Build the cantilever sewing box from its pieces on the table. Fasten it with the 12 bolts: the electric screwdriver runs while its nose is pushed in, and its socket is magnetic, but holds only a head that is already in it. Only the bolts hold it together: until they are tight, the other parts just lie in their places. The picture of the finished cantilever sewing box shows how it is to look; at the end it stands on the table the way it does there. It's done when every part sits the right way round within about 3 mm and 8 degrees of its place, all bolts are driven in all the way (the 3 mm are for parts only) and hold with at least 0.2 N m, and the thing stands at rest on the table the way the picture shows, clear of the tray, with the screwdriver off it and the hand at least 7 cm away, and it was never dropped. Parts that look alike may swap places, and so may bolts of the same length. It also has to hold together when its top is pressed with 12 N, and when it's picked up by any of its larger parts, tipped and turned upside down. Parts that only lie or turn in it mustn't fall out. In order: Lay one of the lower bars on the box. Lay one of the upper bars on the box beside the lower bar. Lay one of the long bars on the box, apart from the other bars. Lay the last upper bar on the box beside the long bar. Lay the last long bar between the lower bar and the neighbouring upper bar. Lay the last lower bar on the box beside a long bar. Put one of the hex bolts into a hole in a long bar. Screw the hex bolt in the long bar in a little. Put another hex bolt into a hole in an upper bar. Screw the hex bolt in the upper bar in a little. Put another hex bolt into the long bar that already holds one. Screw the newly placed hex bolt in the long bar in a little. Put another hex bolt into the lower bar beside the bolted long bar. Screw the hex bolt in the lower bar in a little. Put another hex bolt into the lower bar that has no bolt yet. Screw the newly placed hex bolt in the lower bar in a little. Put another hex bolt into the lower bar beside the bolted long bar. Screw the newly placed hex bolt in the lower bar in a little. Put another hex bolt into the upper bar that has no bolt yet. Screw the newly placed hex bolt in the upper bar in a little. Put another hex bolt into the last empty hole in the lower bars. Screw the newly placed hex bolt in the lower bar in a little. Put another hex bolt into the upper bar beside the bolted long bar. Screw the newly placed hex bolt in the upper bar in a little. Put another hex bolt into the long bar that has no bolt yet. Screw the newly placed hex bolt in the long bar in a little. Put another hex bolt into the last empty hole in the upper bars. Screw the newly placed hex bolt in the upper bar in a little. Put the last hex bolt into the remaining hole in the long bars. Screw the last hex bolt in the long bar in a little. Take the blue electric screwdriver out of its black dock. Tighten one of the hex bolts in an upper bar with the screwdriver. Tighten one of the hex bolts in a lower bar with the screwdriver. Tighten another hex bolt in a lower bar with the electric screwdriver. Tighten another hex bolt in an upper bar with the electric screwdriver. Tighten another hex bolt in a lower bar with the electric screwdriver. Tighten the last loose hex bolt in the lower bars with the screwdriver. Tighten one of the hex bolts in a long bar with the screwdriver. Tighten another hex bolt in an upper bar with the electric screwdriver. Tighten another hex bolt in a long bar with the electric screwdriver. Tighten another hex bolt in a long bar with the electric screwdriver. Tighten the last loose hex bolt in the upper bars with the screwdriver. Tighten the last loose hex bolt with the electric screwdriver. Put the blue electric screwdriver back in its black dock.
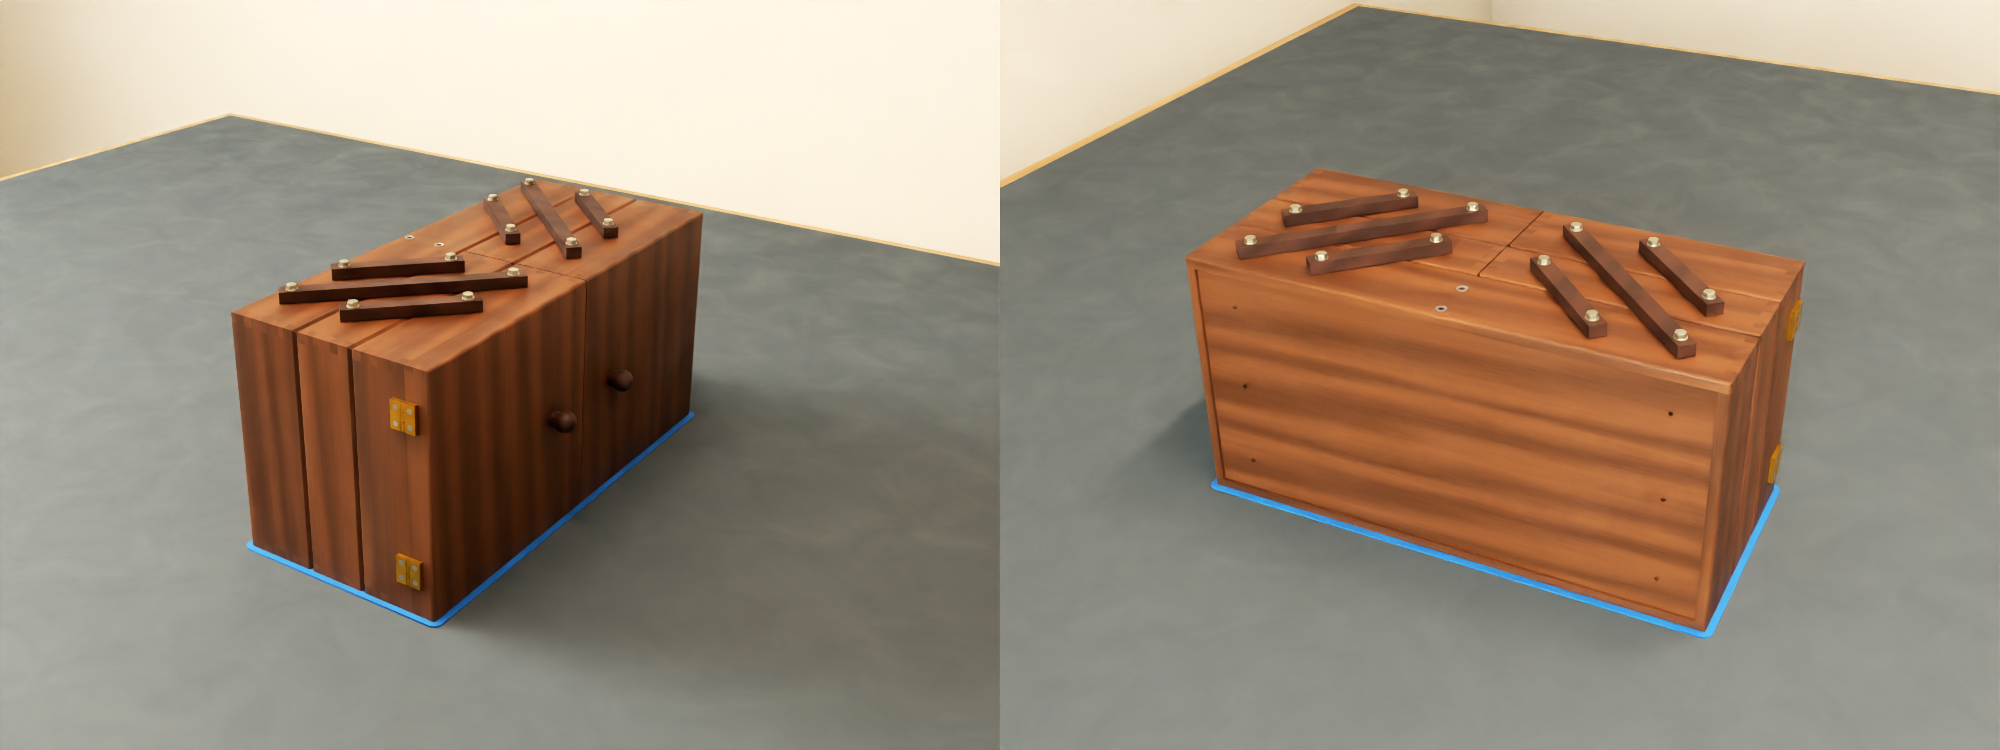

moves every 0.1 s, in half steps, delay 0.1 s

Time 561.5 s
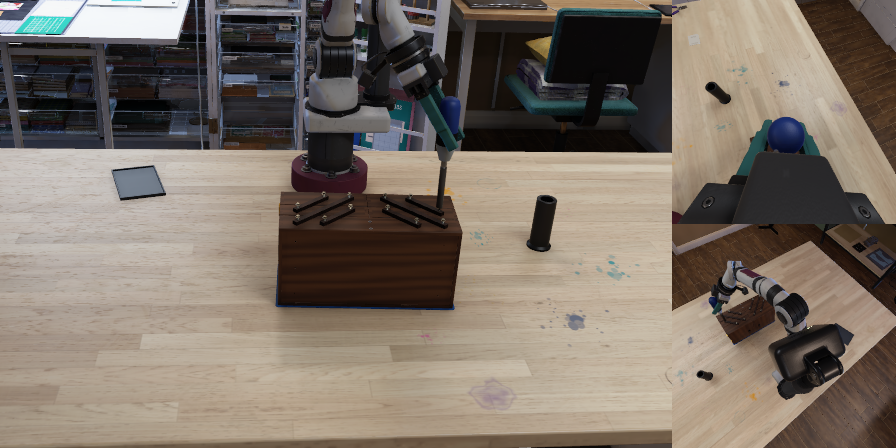C529 R555632563554582480465500406035

R500504500
R500506500
hold
R500506500
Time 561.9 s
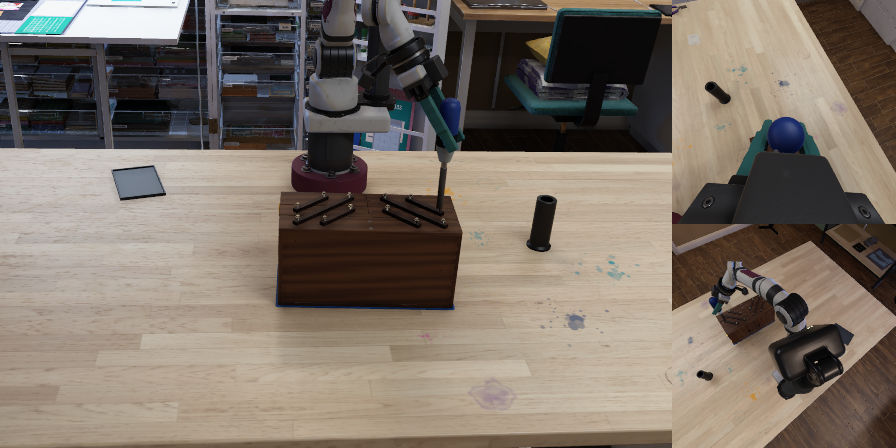C529 R555632563554582480465500406035

hold
hold
R498504499
hold
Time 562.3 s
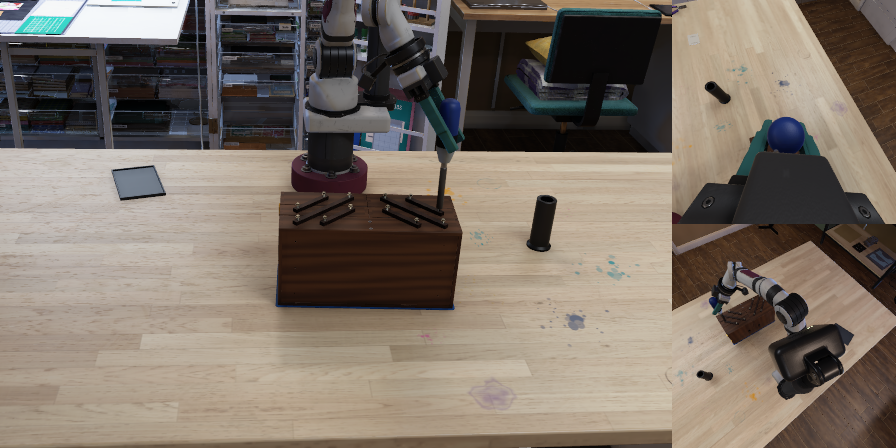C529 R555632563554582480465500406035

R500506500
hold
hold
R500506500
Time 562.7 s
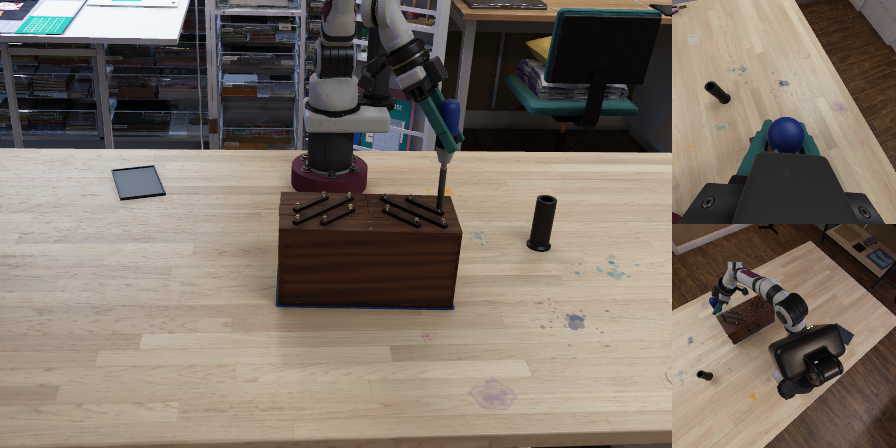C529 R555633563554582480465500406035

hold
R500506500
hold
R500506500
